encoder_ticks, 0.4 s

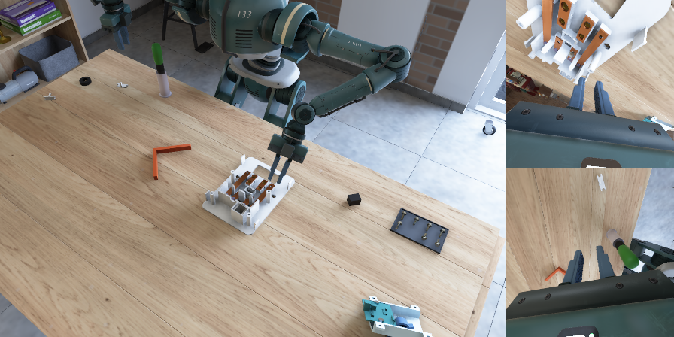R joints 115 76 -91 125 -71 105 127, 329 -310 266, -1 1 -100, -97 -26 1, 24. L joints 58 95 -79 130 -136 44 -102, 420 385 102, 65 0 -76, -28 93 -24, 18. Torso joints 333. Base. Camera 1104 778 1027, -55 -38 -75, -57 82 0
3360,2911,1011,3467,1243,3247,3490,24,2710,3129,1149,3524,501,2544,885,18,333,0,0,2048

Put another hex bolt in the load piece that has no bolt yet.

3360,2910,1011,3467,1243,3247,3490,24,2741,3276,1110,3486,687,2420,970,18,333,0,0,2048
